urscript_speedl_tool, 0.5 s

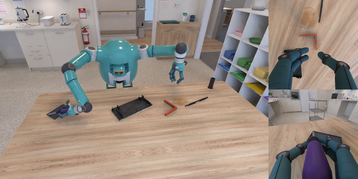R -527 769 871, -91 37 21, 20 -7 98, 24, tips 0 -20 144, 12 22 146, -12 21 146. L 293 563 969, 0 100 0, 53 0 -85, 24, tips 0 21 145, 12 -20 147, -12 -20 147. Base. Camera 1586, 0 55 84, 100 0 0

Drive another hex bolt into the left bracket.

speedl(in_tool([0.003, 0.002, 0.007, 0.00, 0.00, 0.22]), a=5) # right
rq_move(236) # right
set_thumb([0.000, 0.000, 0.000]) # right
set_index([0.000, 0.000, 0.000]) # right
set_middle([0.000, 0.000, 0.000]) # right
speedl(in_tool([0.000, 0.000, 0.000, 0.00, 0.00, 0.00]), a=5) # left
rq_move(206) # left
set_thumb([0.000, 0.000, 0.000]) # left
set_index([0.000, 0.000, 0.000]) # left
set_middle([0.000, 0.000, 0.000]) # left
set_base([0.000, 0.000, 0.000])
